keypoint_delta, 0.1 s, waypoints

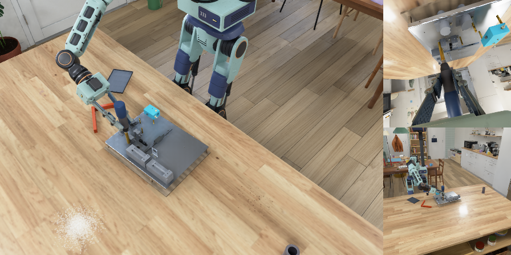R -238 848 764, 67 47 -57, 65 1 76, 29. Base. Camera 1765, 0 75 66, 100 0 0

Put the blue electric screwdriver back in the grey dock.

R500495499519502524481501480 B500500500
